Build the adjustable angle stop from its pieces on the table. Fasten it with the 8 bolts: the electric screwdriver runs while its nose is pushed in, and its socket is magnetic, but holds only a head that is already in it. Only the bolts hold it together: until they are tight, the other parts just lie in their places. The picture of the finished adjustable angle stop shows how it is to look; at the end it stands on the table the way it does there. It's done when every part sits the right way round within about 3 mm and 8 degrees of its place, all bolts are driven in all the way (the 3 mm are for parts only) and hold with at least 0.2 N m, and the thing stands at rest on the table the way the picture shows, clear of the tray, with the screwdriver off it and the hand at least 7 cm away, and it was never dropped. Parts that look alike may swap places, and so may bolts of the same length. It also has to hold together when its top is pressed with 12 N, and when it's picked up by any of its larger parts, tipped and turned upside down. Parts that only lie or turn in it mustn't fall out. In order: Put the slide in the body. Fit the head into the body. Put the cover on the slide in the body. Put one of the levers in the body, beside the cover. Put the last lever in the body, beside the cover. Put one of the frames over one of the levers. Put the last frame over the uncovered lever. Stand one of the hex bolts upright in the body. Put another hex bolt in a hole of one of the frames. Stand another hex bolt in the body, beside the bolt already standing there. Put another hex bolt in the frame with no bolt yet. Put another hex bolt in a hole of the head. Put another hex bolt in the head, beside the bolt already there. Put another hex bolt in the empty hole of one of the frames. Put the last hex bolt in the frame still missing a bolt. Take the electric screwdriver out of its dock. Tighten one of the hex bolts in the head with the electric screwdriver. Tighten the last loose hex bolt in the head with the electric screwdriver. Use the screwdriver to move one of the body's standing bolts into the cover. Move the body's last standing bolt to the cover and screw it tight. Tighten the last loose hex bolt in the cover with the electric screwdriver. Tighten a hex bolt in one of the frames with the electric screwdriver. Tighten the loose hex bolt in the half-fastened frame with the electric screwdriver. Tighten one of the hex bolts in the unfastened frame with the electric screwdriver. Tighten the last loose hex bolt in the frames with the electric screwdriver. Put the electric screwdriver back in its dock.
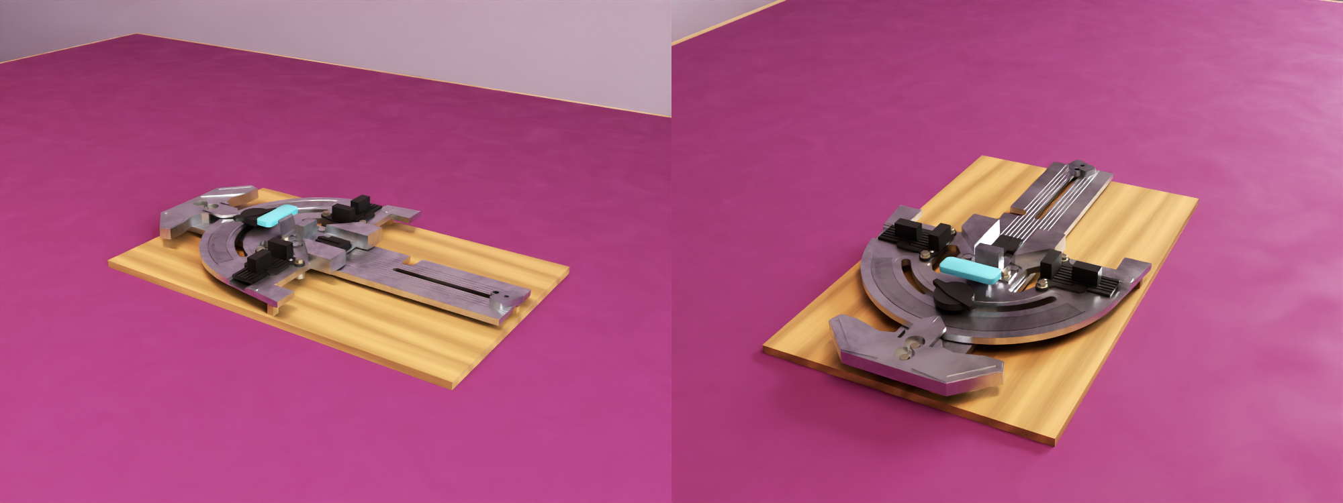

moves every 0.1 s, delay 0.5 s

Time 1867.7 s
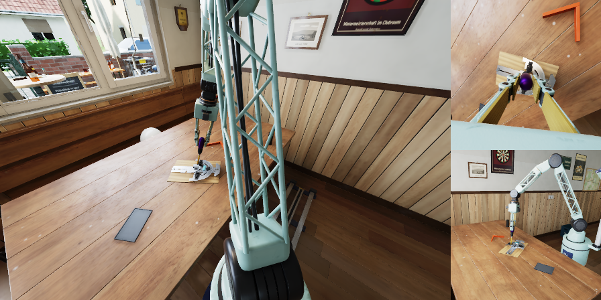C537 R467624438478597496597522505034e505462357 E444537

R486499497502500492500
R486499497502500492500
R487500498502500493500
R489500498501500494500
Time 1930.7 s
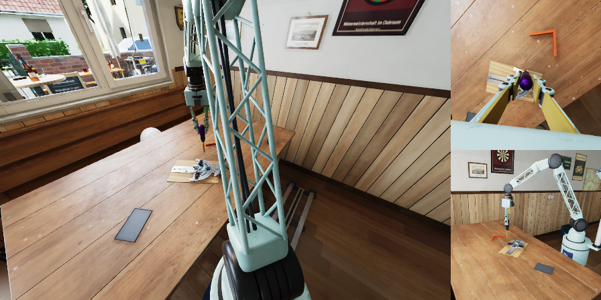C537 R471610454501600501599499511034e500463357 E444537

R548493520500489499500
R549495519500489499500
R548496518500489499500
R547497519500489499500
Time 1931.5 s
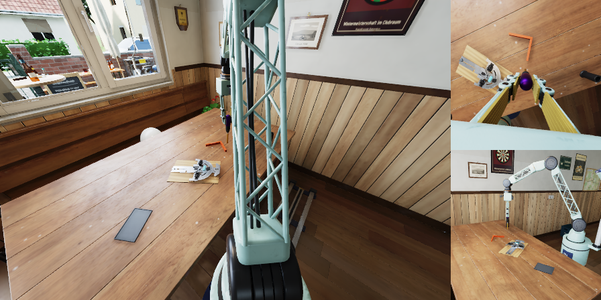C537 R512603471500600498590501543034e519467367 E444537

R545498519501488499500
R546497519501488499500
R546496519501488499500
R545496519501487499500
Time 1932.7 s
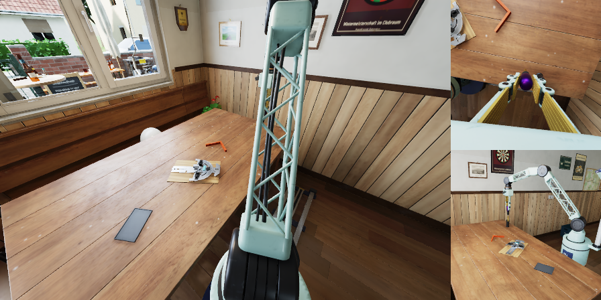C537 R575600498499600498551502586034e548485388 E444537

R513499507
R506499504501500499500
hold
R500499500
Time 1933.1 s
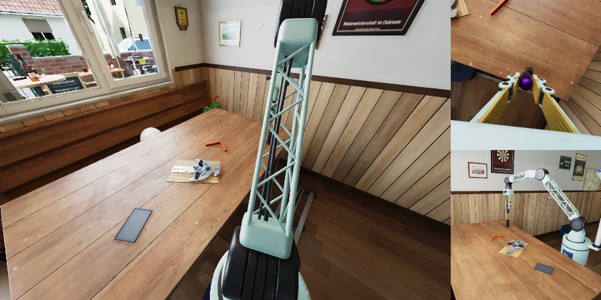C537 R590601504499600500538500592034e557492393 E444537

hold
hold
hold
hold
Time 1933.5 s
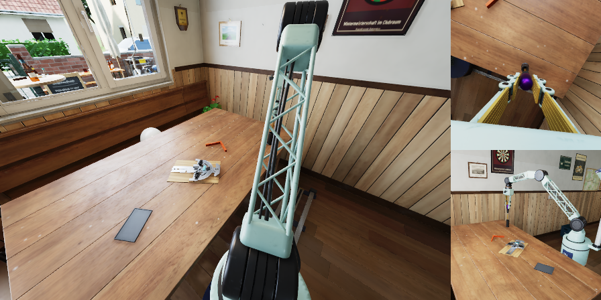C537 R592601506500600501538499593034e559494394 E444537

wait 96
R499503499
R499509499
R499514499
R500518499
R500519500
R500518500
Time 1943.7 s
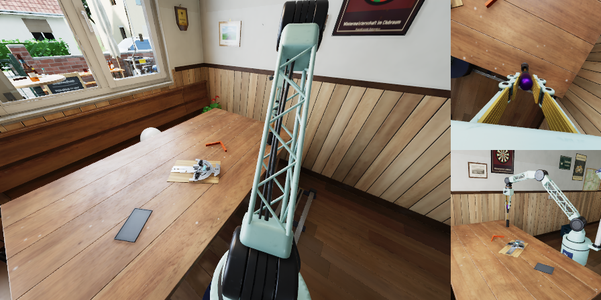C537 R593601506500600502538498593034e558494394 E444537

R500515500
R500514500
R500513499
R500512500
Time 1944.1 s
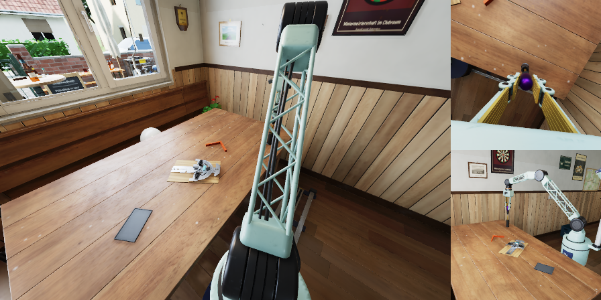C537 R592608505500600502538499593034e559495395 E444537

R500510500
R500510500
R500509500
R500508500
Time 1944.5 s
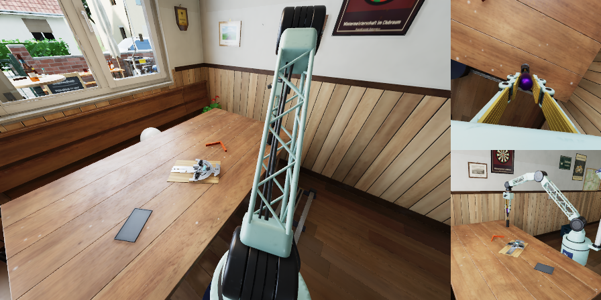C537 R592616506500600501538499593034e559497397 E444537

R500508499
R500507499
R500506500
R500505500
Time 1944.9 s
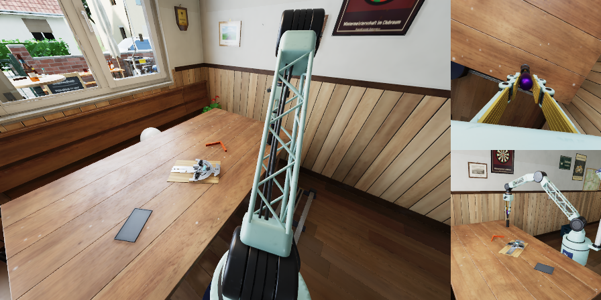C537 R592620506500600502538498593034e560498398 E444537

R500505500
R500504500
R500503500
R500502500
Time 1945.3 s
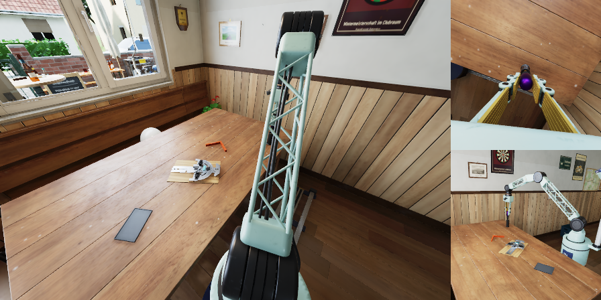C537 R592624505500600502538498593034e560499399 E444537

R500502500
R500502500
R500502500
R499502500
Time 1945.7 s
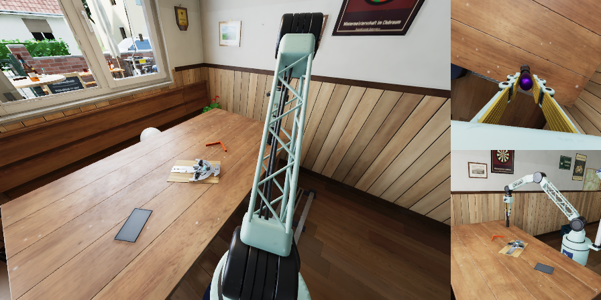C537 R592627505500600502538498593034e560500399 E444537

R500501500
hold
hold
hold
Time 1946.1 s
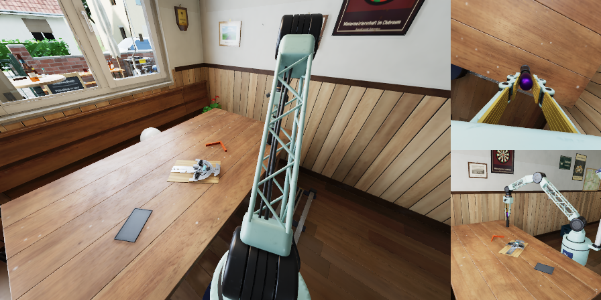C537 R592628505500600501538499593034e560501400 E444537

hold
hold
hold
hold
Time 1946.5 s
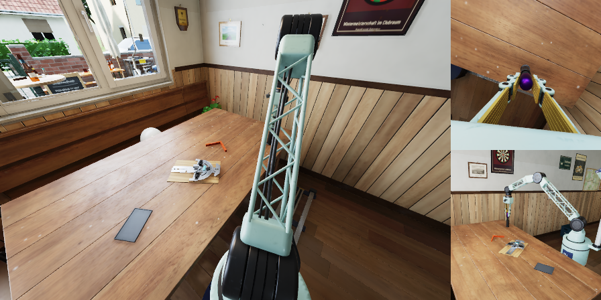C537 R592628505500600501538499593034e560501400 E444537

hold
R500501501501500500528
hold
hold
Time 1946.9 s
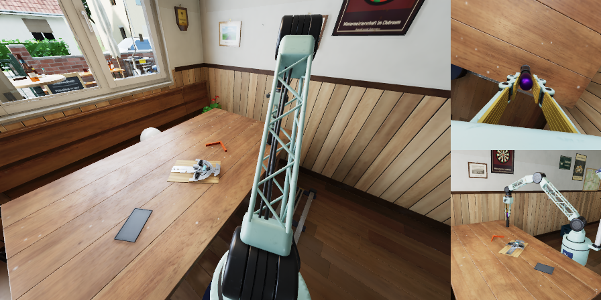C537 R592628505500600501538499593034e560501400 E444537

hold
hold
hold
hold
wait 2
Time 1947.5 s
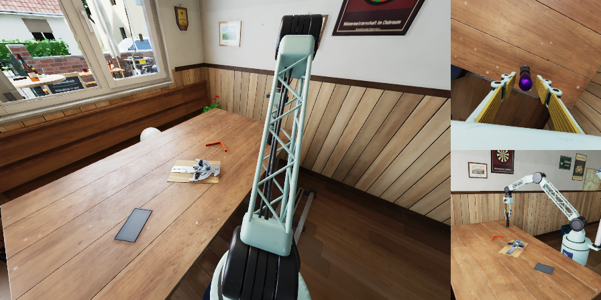C537 R592629506500600502538498593063e560500400 E444537

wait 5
R500499500
R500495500
R500488500
R499479500
R498472499
R499467499
R500465500
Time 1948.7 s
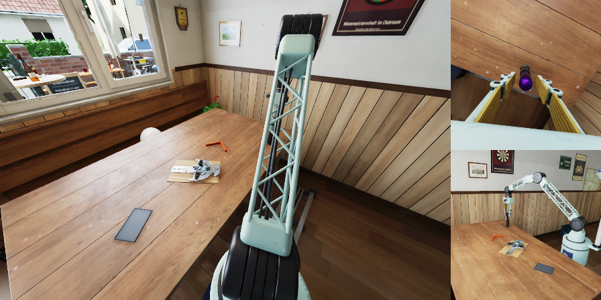C537 R592628506500600502538498593062e560500399 E444537

R501465499
R501468499
R501476499
R501485501
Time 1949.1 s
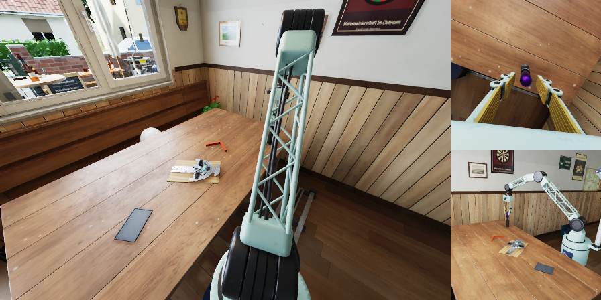C537 R592616505500600502538498593062e559496396 E444537

R500494501
R500499501
hold
hold
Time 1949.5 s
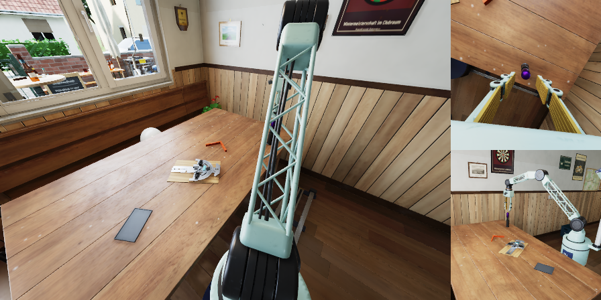C537 R592603505500600503538497593062e558493393 E444537

hold
hold
hold
hold
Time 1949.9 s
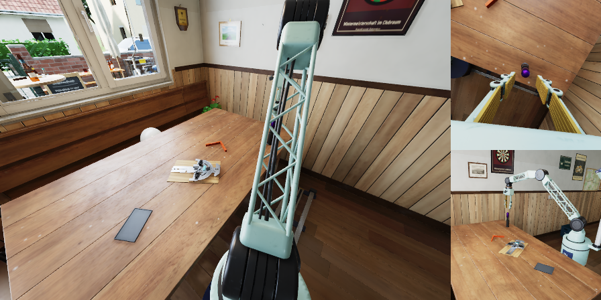C537 R592601505500600502538498593062e558493393 E444537

hold
hold
hold
hold
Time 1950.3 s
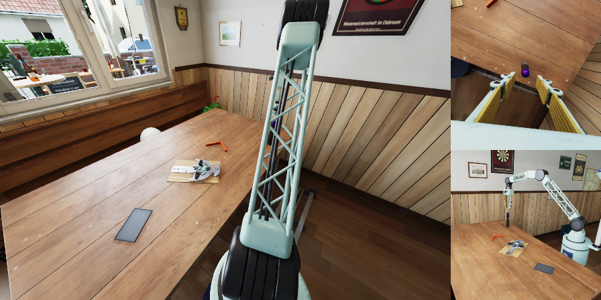C537 R592601505500600502538498593062e558493393 E444537

hold
hold
hold
hold
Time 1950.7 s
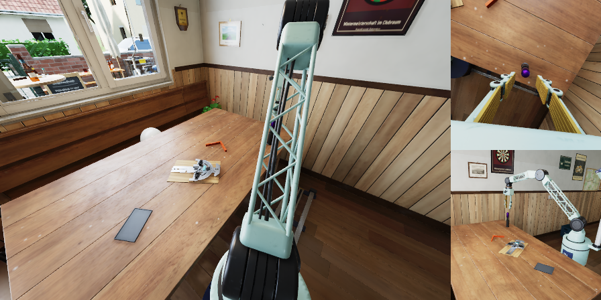C537 R592601505500600502538498593062e558493393 E444537

done
